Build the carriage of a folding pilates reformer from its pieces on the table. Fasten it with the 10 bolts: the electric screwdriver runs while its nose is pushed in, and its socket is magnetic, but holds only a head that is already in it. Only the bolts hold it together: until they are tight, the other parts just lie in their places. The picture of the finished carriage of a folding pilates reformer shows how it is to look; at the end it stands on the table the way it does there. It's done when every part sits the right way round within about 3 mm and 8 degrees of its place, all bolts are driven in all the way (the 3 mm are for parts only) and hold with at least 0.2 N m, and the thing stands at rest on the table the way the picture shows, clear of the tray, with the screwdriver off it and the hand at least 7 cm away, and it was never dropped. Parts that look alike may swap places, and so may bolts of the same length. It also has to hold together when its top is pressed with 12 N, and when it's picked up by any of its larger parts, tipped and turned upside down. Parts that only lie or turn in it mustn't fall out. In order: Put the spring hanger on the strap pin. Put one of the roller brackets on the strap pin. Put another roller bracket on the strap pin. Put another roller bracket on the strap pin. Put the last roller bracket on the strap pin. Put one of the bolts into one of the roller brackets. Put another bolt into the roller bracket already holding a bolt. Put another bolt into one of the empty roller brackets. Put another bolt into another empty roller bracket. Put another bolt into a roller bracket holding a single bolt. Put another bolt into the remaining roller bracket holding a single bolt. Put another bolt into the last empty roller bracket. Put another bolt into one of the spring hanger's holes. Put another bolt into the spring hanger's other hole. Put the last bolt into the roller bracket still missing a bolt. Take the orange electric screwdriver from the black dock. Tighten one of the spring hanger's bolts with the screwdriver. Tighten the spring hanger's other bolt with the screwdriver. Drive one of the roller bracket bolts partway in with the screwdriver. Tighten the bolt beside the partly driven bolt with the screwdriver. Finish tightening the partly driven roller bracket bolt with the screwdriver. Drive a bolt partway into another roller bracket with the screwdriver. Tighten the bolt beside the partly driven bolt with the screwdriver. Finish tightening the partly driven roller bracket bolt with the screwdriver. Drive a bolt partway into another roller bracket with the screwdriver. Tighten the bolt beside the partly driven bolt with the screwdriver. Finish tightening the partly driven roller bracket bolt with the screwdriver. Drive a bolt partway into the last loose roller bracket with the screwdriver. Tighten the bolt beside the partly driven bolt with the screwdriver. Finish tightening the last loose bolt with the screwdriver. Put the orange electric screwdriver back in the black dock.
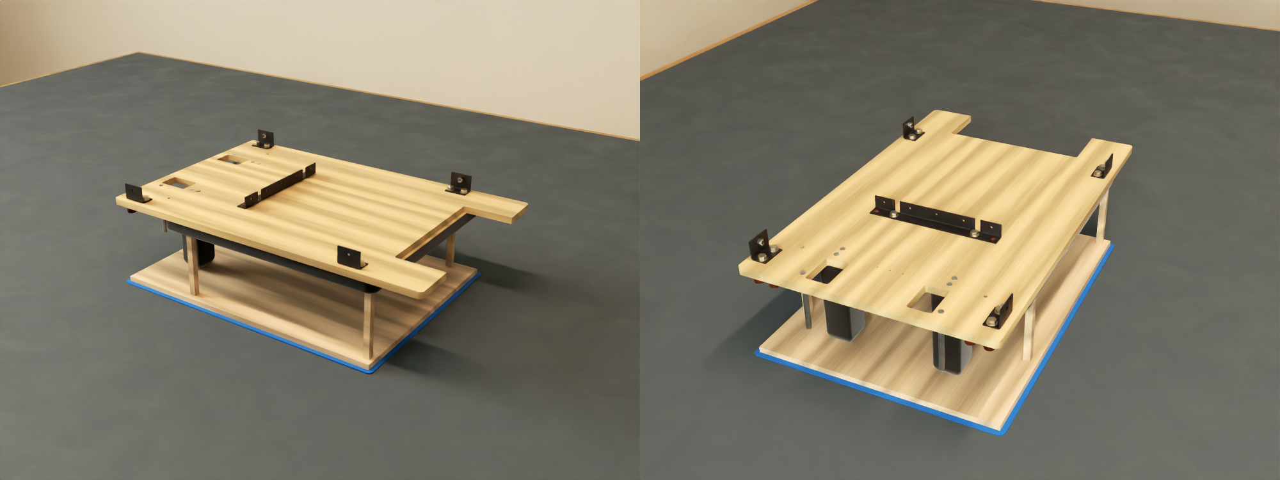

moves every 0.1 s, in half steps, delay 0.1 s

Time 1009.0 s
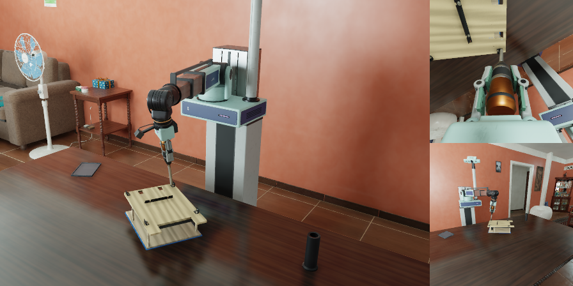C520 R457641603509597523454484587034e460587614

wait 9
R500500500
R500502500
R500504500
R501508504
R503510507498500502500
hold
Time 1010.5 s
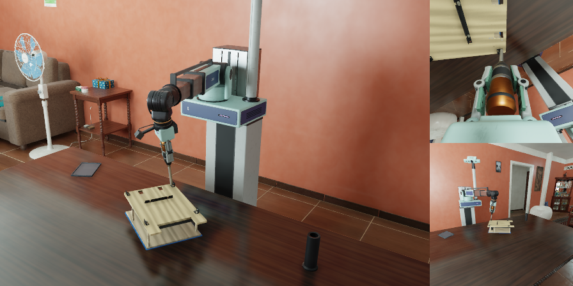C520 R457642604508597522454484587034e460588615

hold
R502506502
hold
R502500500
R502498500
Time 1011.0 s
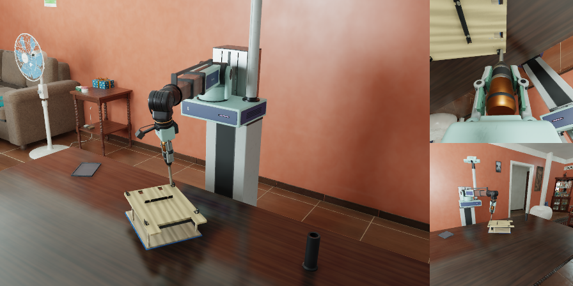C520 R457643604508597521454485588034e460588616

R500498500
hold
hold
hold
hold
hold
